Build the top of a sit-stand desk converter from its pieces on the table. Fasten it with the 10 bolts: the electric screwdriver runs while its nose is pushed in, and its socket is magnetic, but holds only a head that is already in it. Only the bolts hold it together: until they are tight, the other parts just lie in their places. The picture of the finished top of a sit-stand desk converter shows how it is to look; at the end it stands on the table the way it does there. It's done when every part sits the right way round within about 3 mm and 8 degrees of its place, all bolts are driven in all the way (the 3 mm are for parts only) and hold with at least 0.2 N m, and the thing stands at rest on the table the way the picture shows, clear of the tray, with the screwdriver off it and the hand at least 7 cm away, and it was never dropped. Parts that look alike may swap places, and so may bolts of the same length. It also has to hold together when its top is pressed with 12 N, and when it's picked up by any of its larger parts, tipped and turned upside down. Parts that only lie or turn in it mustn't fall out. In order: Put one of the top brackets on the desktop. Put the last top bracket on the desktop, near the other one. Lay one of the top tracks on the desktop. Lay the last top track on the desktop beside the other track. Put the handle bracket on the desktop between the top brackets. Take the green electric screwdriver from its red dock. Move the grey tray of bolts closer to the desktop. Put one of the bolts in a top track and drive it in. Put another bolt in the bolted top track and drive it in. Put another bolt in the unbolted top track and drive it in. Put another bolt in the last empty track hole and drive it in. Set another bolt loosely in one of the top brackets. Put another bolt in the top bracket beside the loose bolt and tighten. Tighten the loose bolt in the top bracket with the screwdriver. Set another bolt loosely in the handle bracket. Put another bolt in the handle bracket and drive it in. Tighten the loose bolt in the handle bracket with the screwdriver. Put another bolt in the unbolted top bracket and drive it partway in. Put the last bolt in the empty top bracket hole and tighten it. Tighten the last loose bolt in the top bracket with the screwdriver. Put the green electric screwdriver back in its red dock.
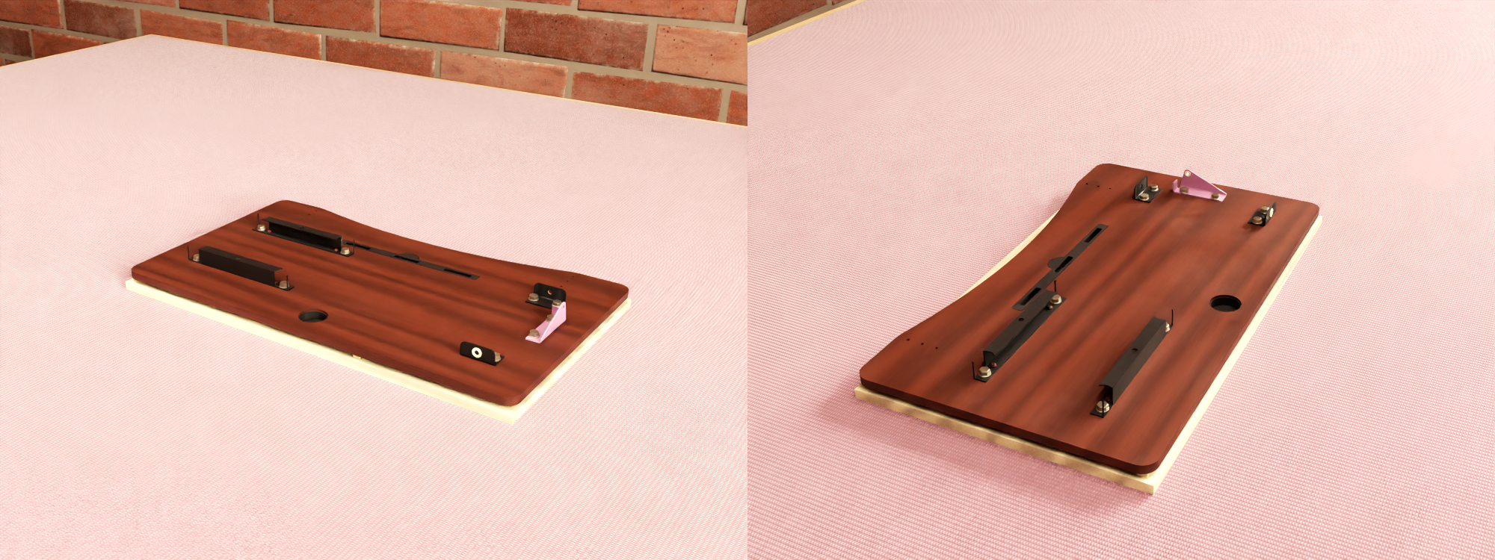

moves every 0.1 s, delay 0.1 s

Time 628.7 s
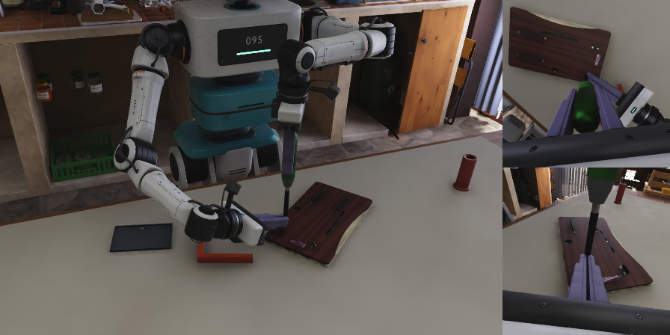C531 R524679486571540558563500423002e430647506 L524641486500600500479500402032e578579538

L500500501500533500500
L500500501500532500500
L500499500500525500500
L500499500500517500500
L500499500500509500500
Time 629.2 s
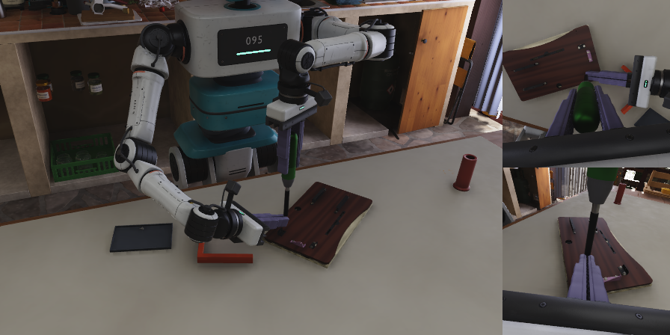C531 R524679486571540558563500423001e430647506 L524641487500600500430500428032e578580538

hold
hold
hold
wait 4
L499499499
L498498498
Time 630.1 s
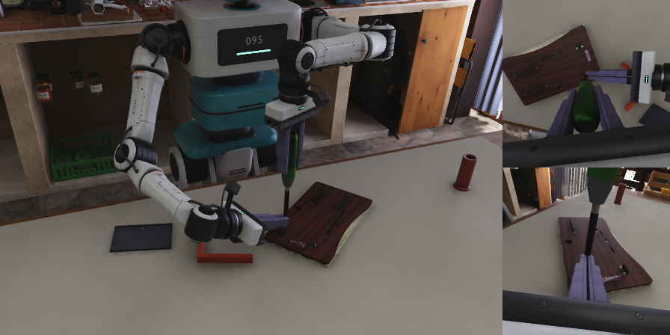C531 R524679486571540558563500423001e430647506 L524641487500600500429500430032e578580538

hold
hold
L499499499
hold
hold
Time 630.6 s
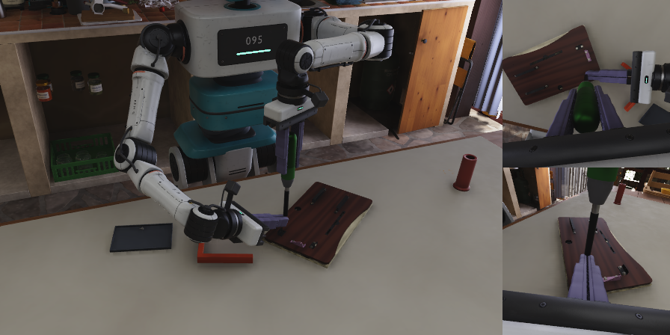C531 R524679486571540558563500422001e430647506 L523641486501600500429501430032e577580538

hold
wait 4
R500501501500500500514
R500501501500500500508
hold
R501500500
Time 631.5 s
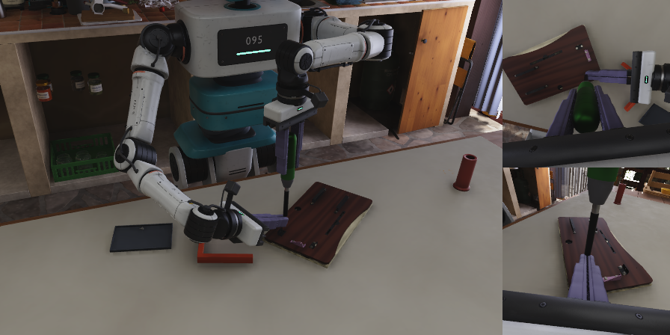C531 R523679486571540558563500422001e430647506 L523641486501600501429501430032e577580538

hold
hold
hold
hold
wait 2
R498500499
